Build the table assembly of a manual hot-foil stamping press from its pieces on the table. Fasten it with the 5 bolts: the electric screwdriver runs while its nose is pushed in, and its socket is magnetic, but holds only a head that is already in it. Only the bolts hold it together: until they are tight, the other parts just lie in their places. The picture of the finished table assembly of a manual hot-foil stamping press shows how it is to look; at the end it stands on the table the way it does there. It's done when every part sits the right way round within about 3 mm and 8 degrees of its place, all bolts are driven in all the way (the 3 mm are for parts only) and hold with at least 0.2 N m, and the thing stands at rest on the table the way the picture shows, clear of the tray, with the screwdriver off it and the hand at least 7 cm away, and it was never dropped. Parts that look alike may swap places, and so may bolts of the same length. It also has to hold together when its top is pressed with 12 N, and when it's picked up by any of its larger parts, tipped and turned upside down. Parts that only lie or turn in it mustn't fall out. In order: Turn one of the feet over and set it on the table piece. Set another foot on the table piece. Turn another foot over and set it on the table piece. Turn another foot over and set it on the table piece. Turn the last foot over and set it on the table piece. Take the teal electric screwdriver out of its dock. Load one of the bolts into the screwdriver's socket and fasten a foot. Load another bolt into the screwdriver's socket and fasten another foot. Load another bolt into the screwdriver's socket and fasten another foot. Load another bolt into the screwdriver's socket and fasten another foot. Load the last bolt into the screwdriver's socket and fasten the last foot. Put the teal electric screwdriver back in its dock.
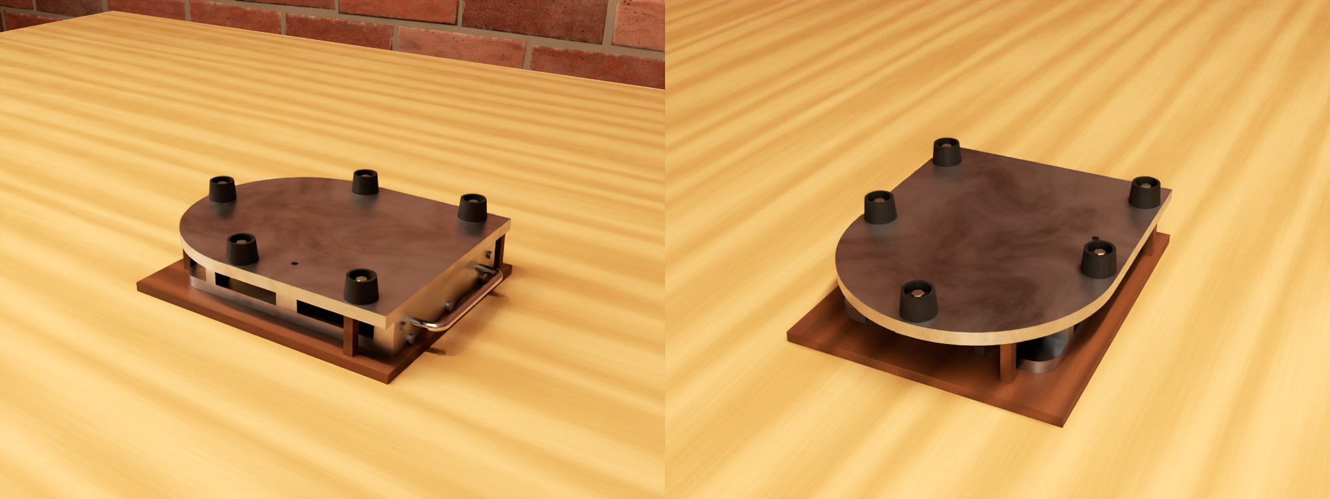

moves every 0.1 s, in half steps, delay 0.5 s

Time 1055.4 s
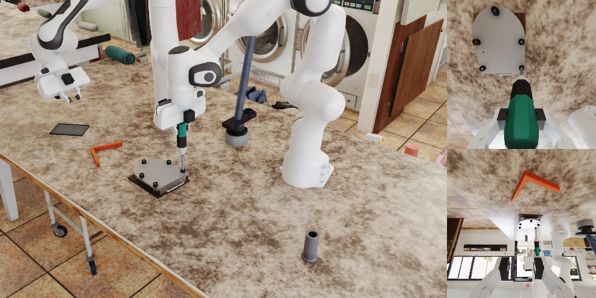C530 R359675641555570455564500577030e420568702 L467679588499600501569500572033e567566601

hold
hold
hold
hold
Le496500485
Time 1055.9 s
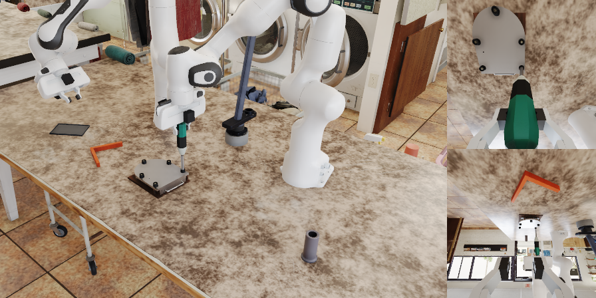C530 R359675641555570454564500577030e420568702 L467679588499600501569500572033e567566601

hold
hold
hold
hold
hold
hold
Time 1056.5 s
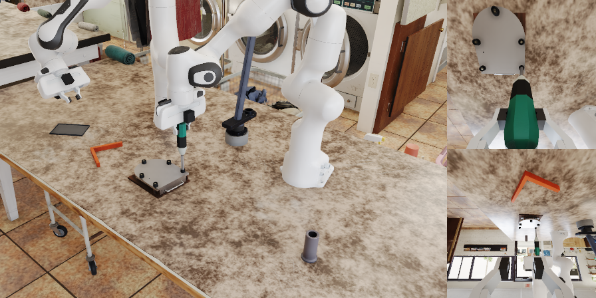C530 R359675641555570455564500577030e420568702 L467679588499600501569500572033e567566600

hold
hold
hold
hold
hold
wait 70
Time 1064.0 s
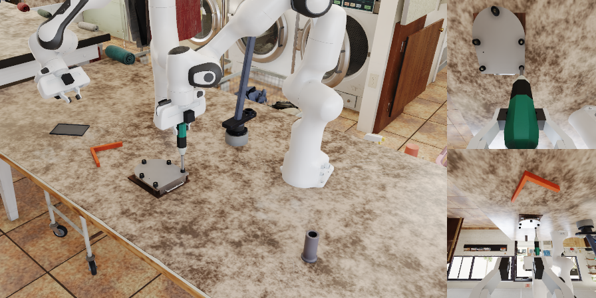C530 R359675641555570455564500577030e420568702 L467679588499600501569500572033e567566599

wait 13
L503500499
L504488497
L504472491
L509452482
L518446462
L529460439
L539478419
L543486410
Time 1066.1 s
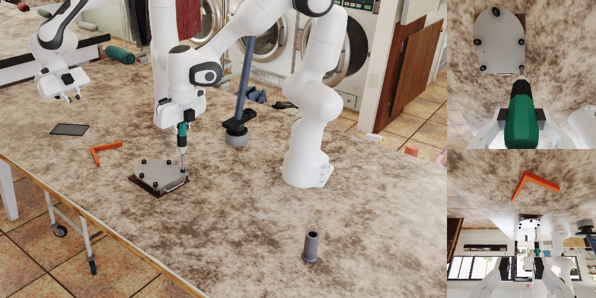C530 R359675641555570455564500577030e420568702 L467677587498600501569500572033e570566600

L547488407
L551486407
L551486407
L552486405
L554488406
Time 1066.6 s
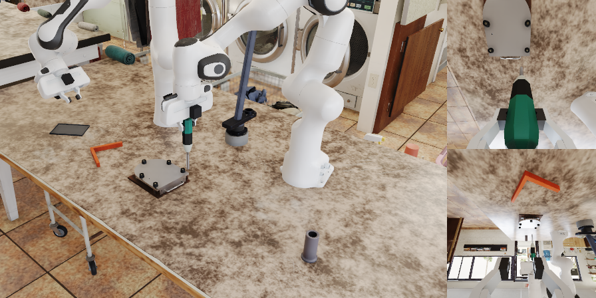C530 R359675641555570454564500577030e420568702 L476668570498600501569500572033e579565603

L557486410
L560490411
L565494411
L570492414
L573486422
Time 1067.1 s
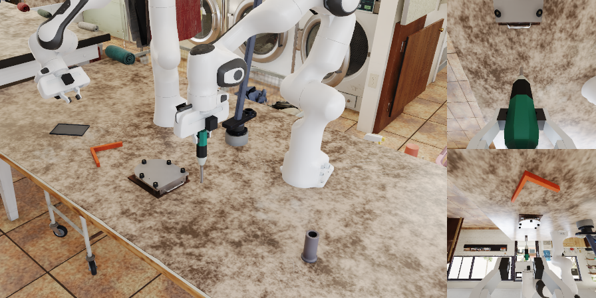C530 R359675641555570454564500577030e420568702 L489665545498600501569500572033e583566602

L577482426
L583482429
L588486436
L589490443
L592494451
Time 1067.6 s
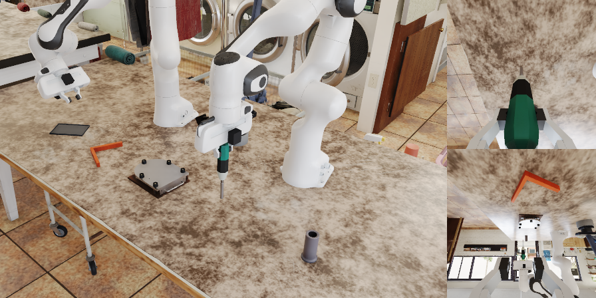C530 R359675641555570454564500577030e420568702 L507663522498600501569500572033e585566601

L596492457
L600488462
L600488462
L599488461
L596488462e497500501
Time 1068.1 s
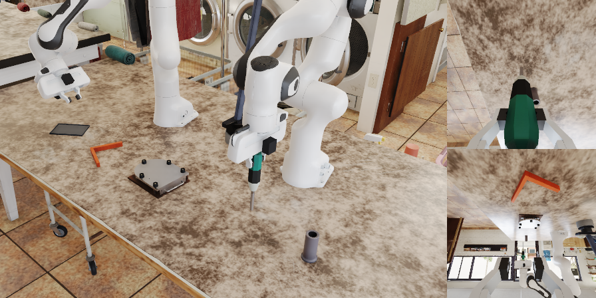C530 R359675641555570454564500577030e420568702 L531660506498600501569501572033e589566601

L584492467
L570502474
L544518481
L520534490
L504548495
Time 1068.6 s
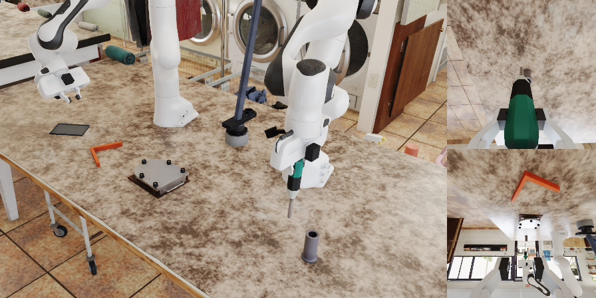C530 R359675641555570454564500577030e420568702 L557658495498600501569501572033e592567603

L500554496
L499560497
L501560498
L500560500
L500558500
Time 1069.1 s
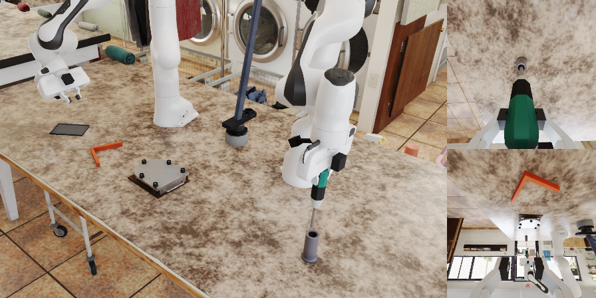C530 R359675641555570455564500577030e420568702 L568665491498600501569501572033e590566599

L500546500
L500532500
L498520499
L499516502
L500512500
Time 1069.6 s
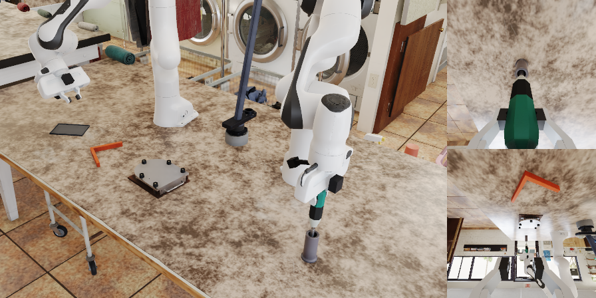C530 R359675641555570455564500577030e420568702 L568679490498600501569501572033e586566590

L502510501
L499508502
L499506502502500501525
hold
hold
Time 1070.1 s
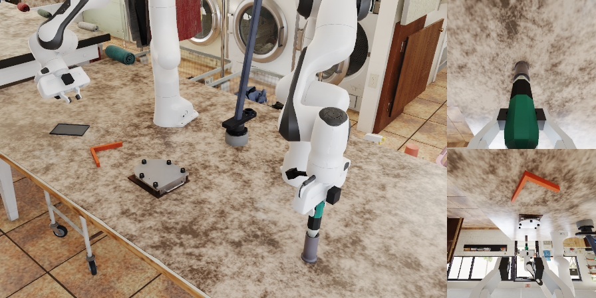C530 R359675641555570455564500577030e420568702 L568688490498600500569501572033e582566583

hold
hold
hold
hold
hold
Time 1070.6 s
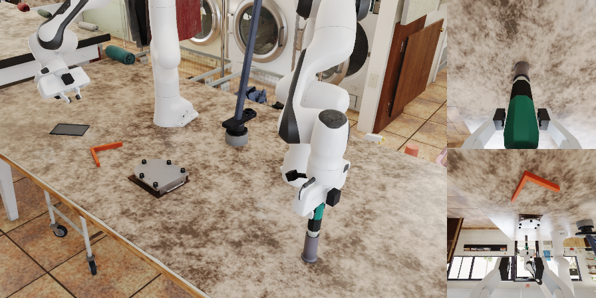C530 R359675641555570455564500577030e420568702 L568689490498600501569500572056e581566582

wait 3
L500494500
L501484498
L499466497
L499448497
L499438497
L501438498
L499452502
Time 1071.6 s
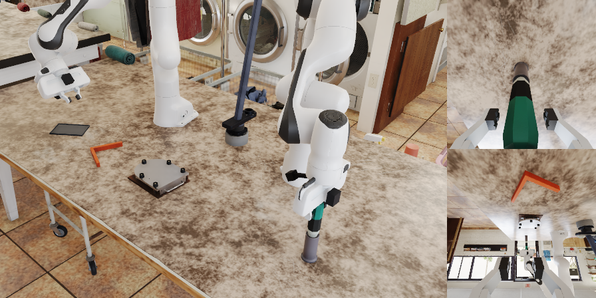C530 R359675641555570455564500577030e420568702 L568688491498600501569500572058e581566583

L499468502
L499484502
hold
hold
hold
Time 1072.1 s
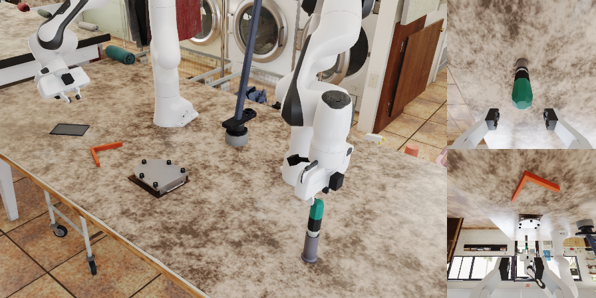C530 R359675641555570454564500577030e420568702 L568674490498600501569501572058e587566592

hold
hold
hold
hold
hold
